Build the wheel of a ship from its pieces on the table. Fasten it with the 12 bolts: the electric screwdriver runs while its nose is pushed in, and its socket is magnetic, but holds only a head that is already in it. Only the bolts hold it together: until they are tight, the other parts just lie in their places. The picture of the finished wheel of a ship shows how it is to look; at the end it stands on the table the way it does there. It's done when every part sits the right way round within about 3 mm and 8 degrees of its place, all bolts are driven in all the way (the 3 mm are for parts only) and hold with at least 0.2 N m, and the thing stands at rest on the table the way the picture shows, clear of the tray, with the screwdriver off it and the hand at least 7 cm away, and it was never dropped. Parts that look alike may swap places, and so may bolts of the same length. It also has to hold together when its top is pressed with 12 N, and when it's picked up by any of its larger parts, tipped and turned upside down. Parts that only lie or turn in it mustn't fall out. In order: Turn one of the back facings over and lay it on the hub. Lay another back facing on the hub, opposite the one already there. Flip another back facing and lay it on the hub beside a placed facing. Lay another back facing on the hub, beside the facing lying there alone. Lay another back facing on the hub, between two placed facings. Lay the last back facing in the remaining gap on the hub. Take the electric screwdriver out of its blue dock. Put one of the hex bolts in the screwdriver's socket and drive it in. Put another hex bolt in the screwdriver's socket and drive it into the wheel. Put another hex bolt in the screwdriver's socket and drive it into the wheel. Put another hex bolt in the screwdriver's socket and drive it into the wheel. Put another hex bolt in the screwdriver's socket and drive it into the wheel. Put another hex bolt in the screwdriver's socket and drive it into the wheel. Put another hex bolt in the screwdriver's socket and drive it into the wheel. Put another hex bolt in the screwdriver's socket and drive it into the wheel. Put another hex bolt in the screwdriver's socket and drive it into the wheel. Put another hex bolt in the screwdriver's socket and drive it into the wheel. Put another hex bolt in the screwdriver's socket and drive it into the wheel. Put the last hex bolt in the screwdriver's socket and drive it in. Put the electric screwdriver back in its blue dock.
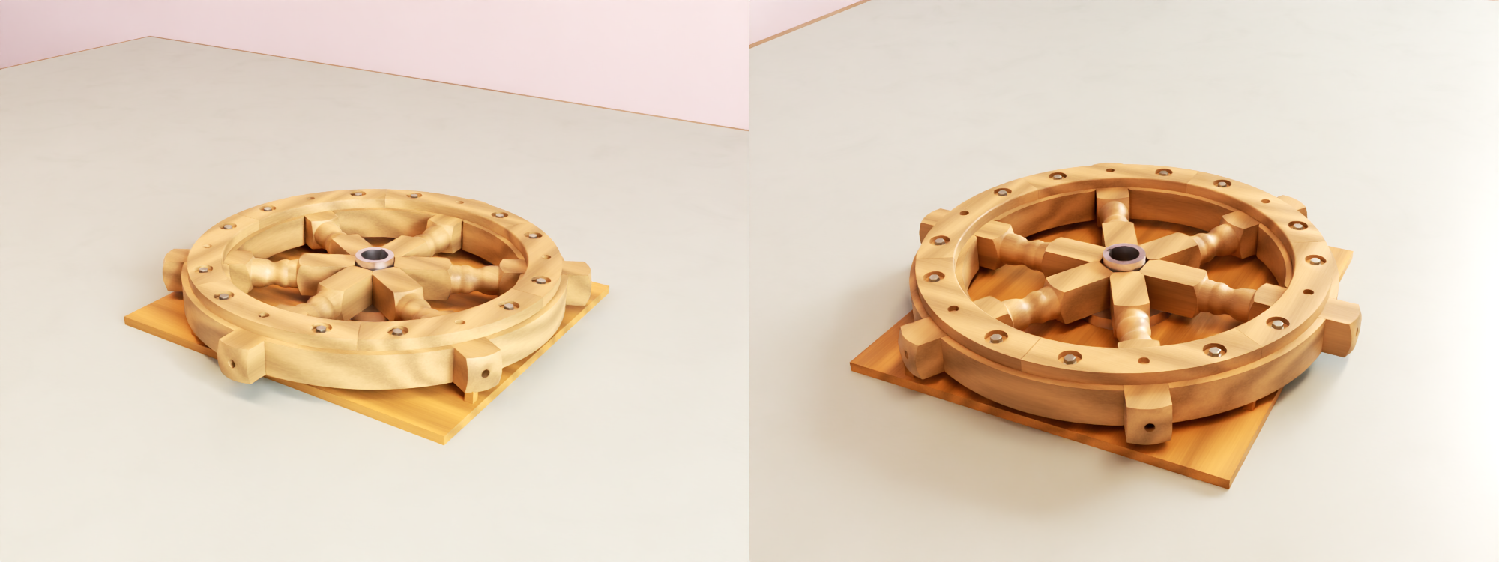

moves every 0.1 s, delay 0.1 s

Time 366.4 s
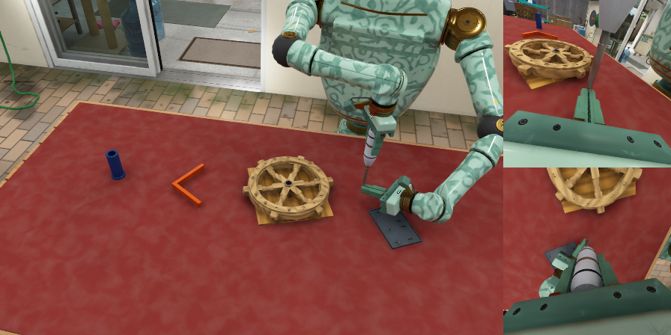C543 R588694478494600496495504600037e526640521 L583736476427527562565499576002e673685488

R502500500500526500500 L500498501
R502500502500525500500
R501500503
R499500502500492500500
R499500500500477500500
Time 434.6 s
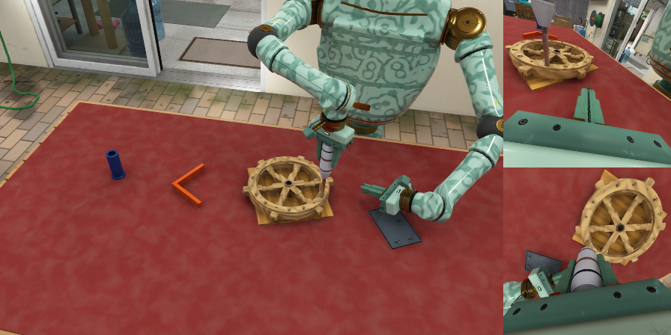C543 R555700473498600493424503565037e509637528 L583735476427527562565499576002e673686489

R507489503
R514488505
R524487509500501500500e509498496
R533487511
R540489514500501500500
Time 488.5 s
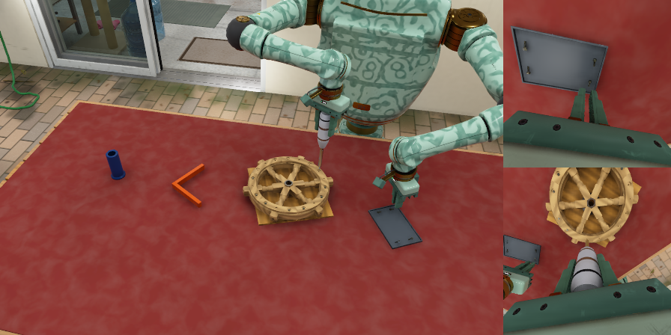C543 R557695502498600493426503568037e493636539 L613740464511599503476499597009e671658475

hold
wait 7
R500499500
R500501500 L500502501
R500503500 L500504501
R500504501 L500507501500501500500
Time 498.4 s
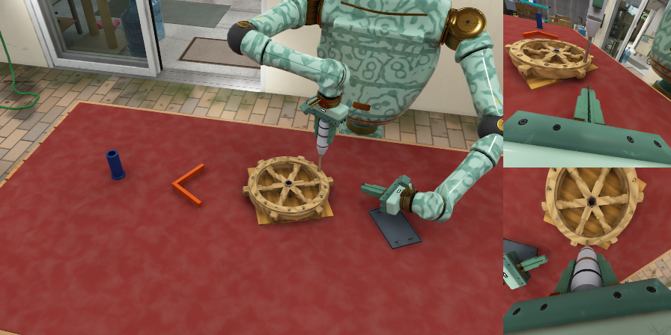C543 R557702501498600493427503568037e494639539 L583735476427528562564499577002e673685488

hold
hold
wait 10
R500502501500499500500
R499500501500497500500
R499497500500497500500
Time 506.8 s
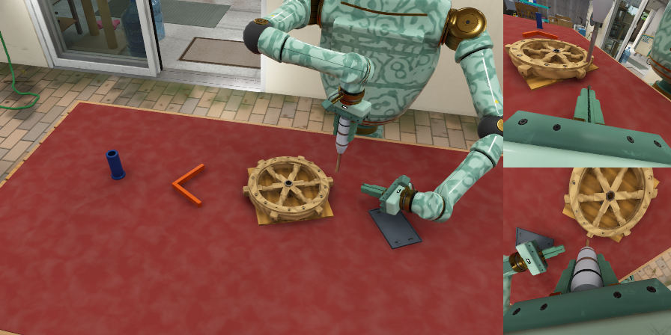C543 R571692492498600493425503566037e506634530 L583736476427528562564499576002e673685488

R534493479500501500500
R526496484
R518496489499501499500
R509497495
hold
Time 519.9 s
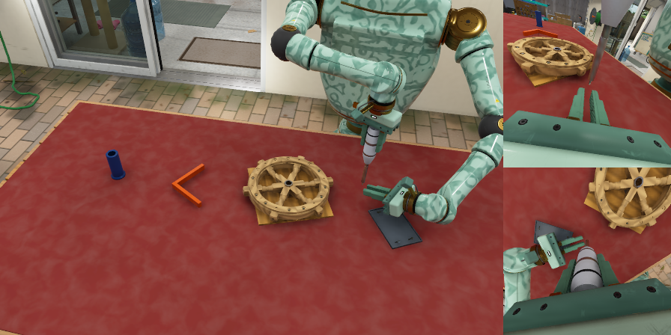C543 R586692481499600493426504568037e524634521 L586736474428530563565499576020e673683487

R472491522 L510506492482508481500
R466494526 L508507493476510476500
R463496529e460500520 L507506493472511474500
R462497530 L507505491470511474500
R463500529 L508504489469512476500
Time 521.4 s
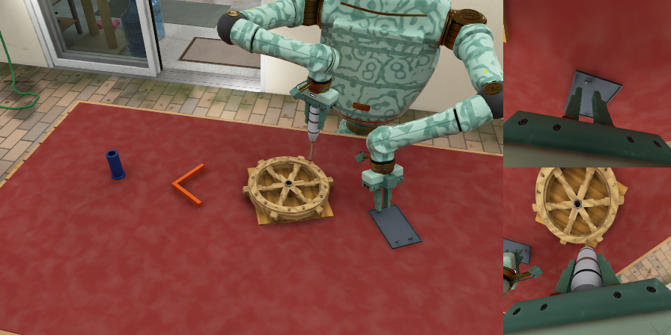C543 R550695510498600493426503568037e486635547 L596739459514594469592499539020e653650472

hold
hold
hold
hold
hold
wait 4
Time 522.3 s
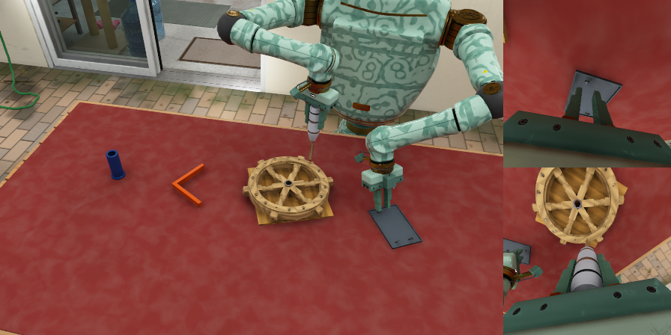C543 R550695510498600493426503568037e486635547 L596739459514594469592499538020e653650472

hold
hold
hold
hold
hold
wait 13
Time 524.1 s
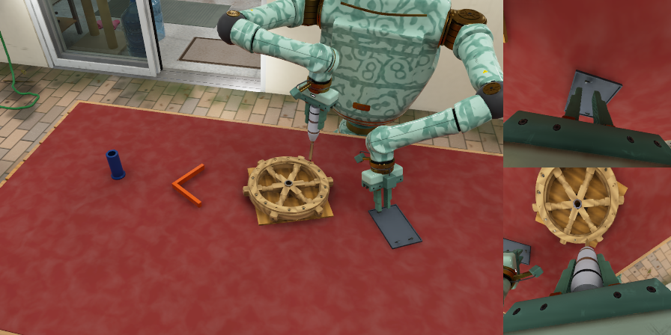C543 R550695510498600493426503568037e486635547 L596739459514594469592499538020e653650472

hold
hold
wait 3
R500499501
R500501501 L500501500499501500500
R500504501 L500504500
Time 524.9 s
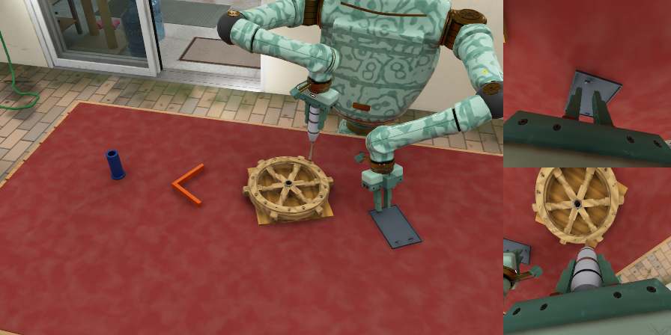C543 R550695510498600493426503568037e486635547 L596739459514594469592499538020e653650472

R500505500 L500507501499502500500
R500504500 L500508501
R500503500 L501508501500502500500
L501507501
R501500501 L500505501
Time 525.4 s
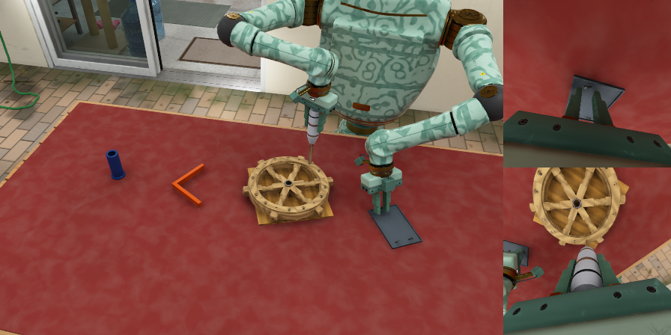C543 R550698510498600493426503568037e486636546 L596743459513594468594499535020e652652473

L500504500
R500499502
R499499502 L500501500
R498499501
R498498499 L500500501500500500491
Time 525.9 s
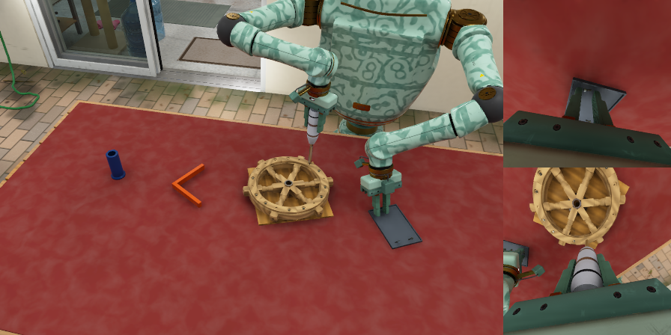C543 R550698510498600493426504568037e486637547 L596745459513594468594499535020e652653473

R501498498
R503498499 L501500501500500500497
R504499501
R501499503 L501500500500500500496
R498499503 L500500500
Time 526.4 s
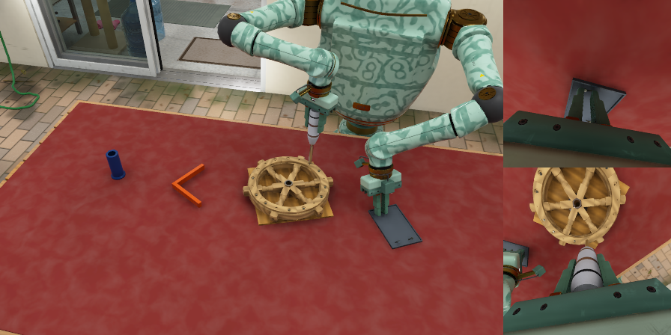C543 R550698510498600493426503568037e487637546 L596745459513594468594499535013e652653473

R497499502
R498498499
R500499497
R501499499
R502500501
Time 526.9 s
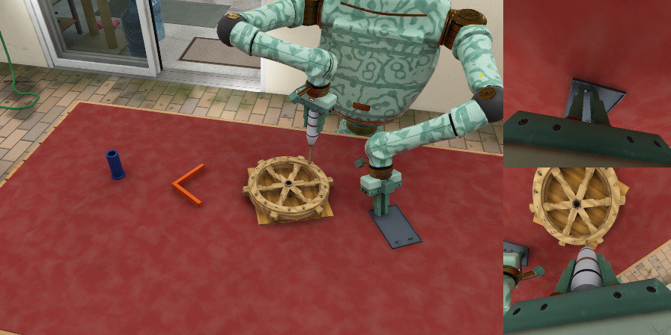C543 R549698510498600494426503568037e486637547 L596745459513594468594499535013e652653473

hold
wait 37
R500499500 L500498500
R500498500 L500497500
L500495500
R500499501 L501494499
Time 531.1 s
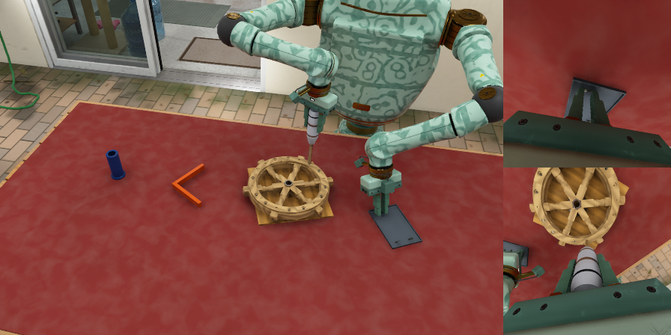C543 R549698510498600493426503567037e486636546 L596744459513594468594499535013e652653473

L502494497
R499499502 L503496496
R499499500 L503499496
R500499498 L503502496
R502499498 L502503497
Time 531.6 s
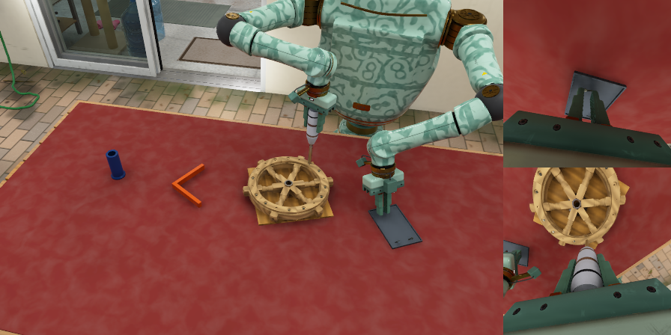C543 R549698510499600493426504568037e486637547 L597742457513594468594499535013e653651473

R503499500 L502504498
R502499503 L501504500
R500499504 L501503501
R498499502
R497499500 L500500500500500500514
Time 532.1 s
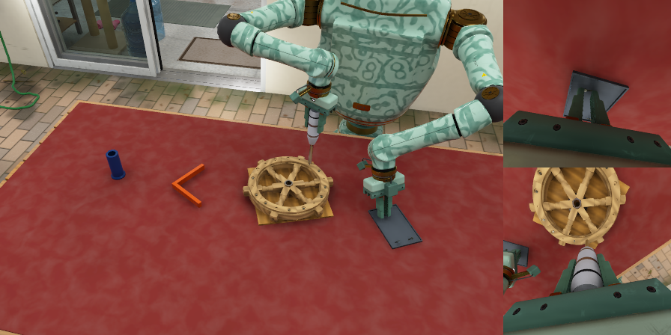C543 R550698510498600493426503568037e486637546 L598745456513594468594499535013e653653473

R499498498 L500500500500500500507
R502498497
R504498499 L500499501
R504499502
R501499503499500500500 L500498501
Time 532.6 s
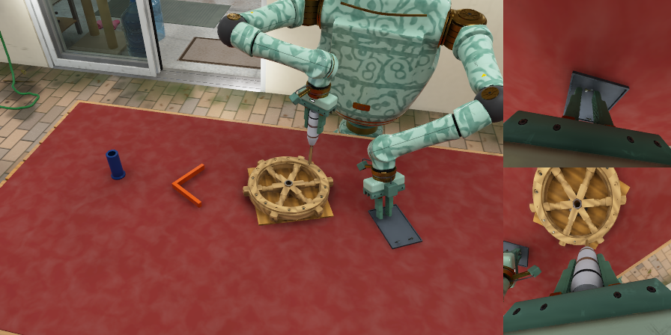C543 R550698509498600494426503568037e487637546 L598745456513594468594499535020e653653473

R498499502 L501497501
L501495500
R500499500 L500493500
L500491500500497500500
L501491501501492501492
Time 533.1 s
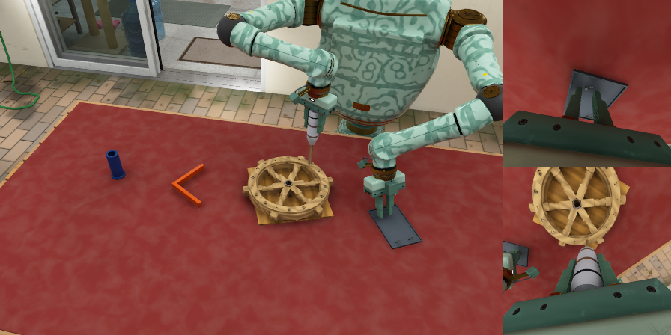C543 R550699510498600493426503568037e486637546 L598743456513594468594499535020e654652473

R500499501 L502493501502484501500
L503495502503475502500
L503497503504466503500
L503499504504460504500
L502499504504457506500
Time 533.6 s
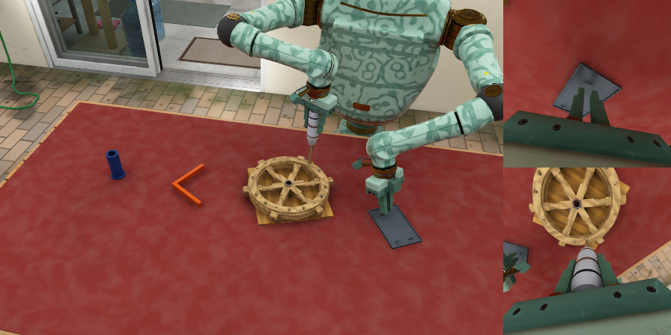C543 R550699510498600493426503568037e486637546 L600740456520596478575499566012e654652473

L502499504503456506500
L501499504502456507500e512516504
Re500504501 L501500504502457507500
L501500502501461506500
L500500501499466505500
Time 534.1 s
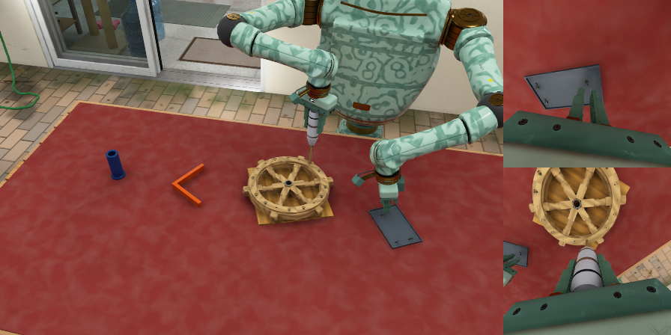C543 R550699510498600493426503568037e486637547 L603740458518598500505499600012e658659474

L500500501499475504500
L500499501499485503500
L500499500499493501500
hold
L500500501500500500500
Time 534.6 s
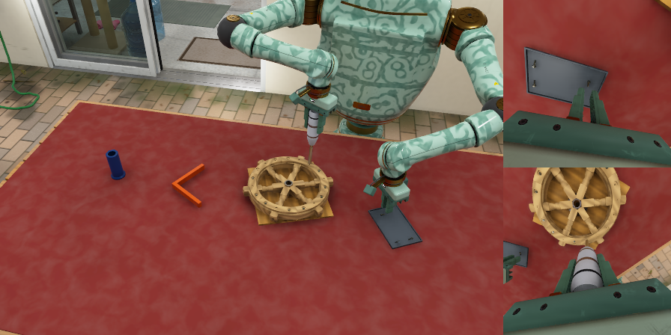C543 R550699510498600493426503568037e486638547 L604740459511599505465500594012e663662476

hold
hold
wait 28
L500501500
R500499501 L501503500
R500500501 L500506501
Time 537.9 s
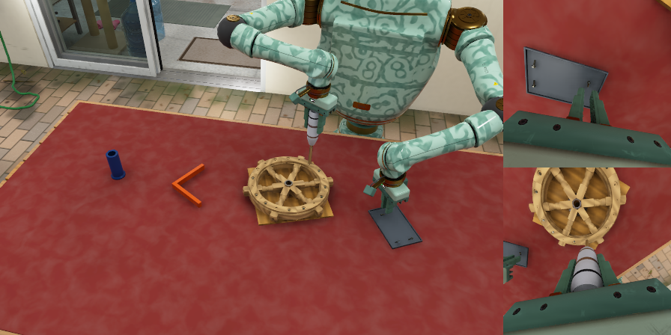C543 R550699510498600493426503568037e486638547 L604741459511599505465499594012e662663476

R500501501 L500508501500500501500
R500502501 L499508500
R500502500 L499507500
R500503500 L499505501
R500503500 L500504500
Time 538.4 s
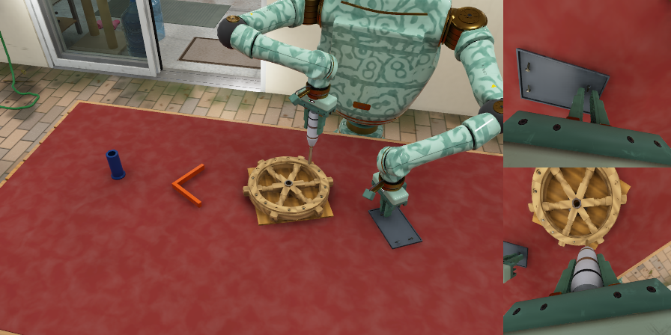C543 R550700510498600493426504568037e486639547 L604745459510599505465499594012e662665476

R500503501 L500503499
L500502500
R499503500
hold
hold
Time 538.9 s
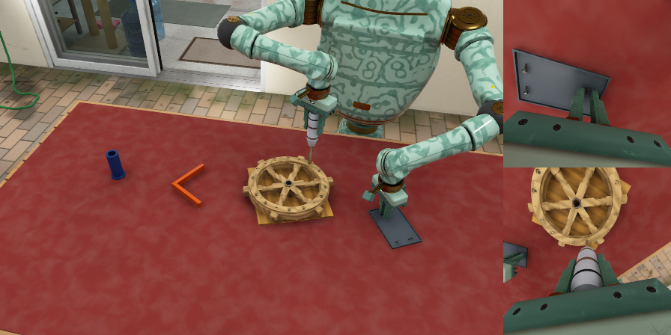C543 R550700510498600493426504568037e486639547 L604746459510599505465499594012e661666477

L500499500500500500488
hold
hold
L500500500
R500502500
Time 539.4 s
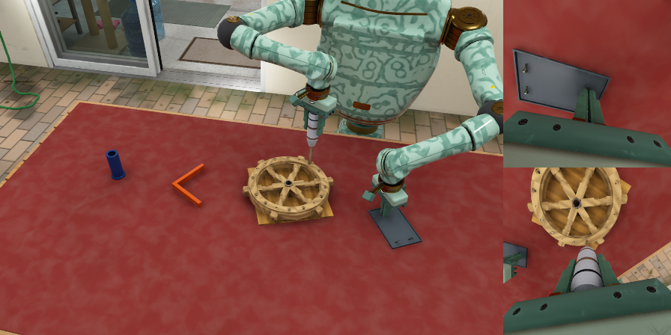C543 R550701510498600493426504568037e486639547 L604746459510599505465499594002e661666477

R500503501
hold
R500503500
R500503500
hold
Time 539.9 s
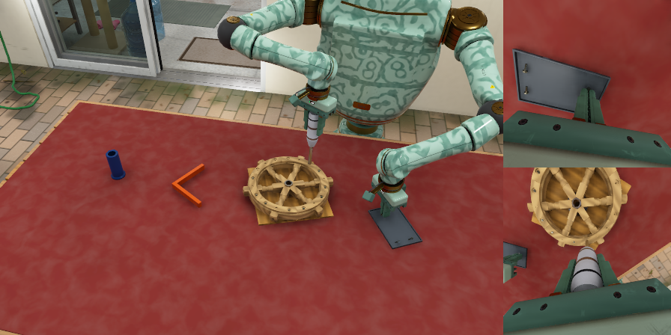C543 R550701510498600493426503568037e486639547 L604746459510599505465499594002e661666477

hold
hold
hold
R500503501
hold
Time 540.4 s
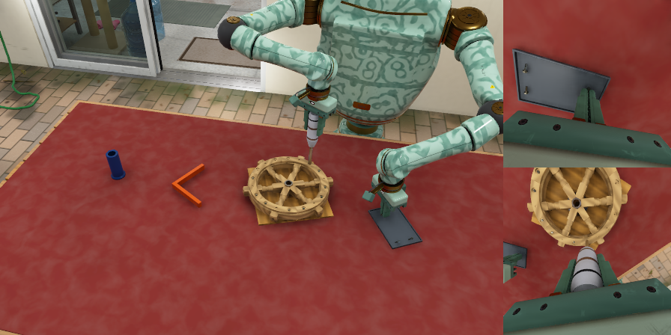C543 R550701510498600493426503568037e486639547 L604746459510599505465499594002e661666477

R500503501
hold
hold
R499503501
hold
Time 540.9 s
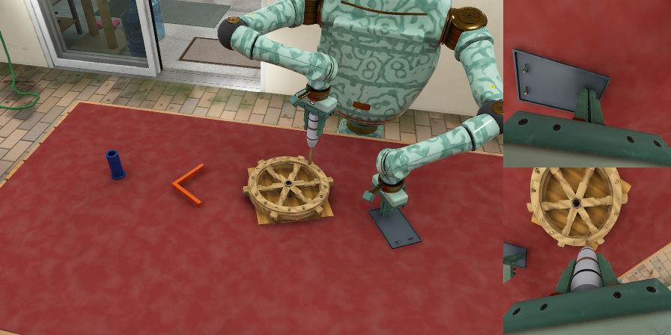C543 R550701510498600492426504568037e486639547 L604746459510599505465499594002e661666477

R500503500
hold
hold
hold
R500503501
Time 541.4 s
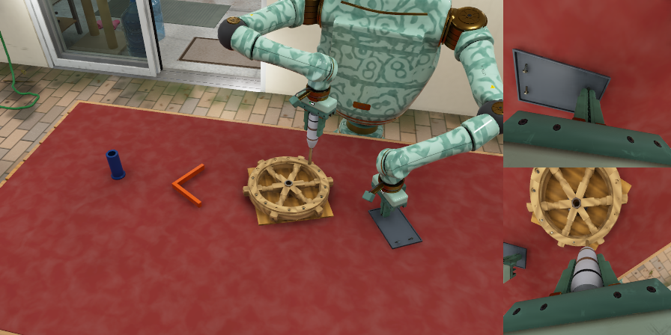C543 R550702510498600493426503568037e486640547 L604746459510599505465499594002e661666477

hold
R500503500
hold
hold
hold
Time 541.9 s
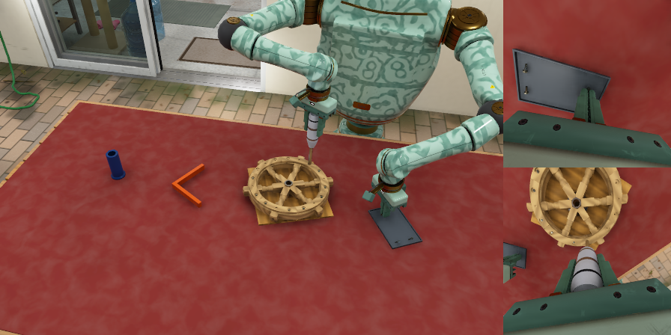C543 R550702510498600493426503568037e486640546 L604746459510599505465499594002e661666477

hold
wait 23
R500502501500499500500 L500498500
R500500501500497500500 L501496500
R499496500500497500500 L500494501499501502500
R500493500500497500500 L498492502498503504500
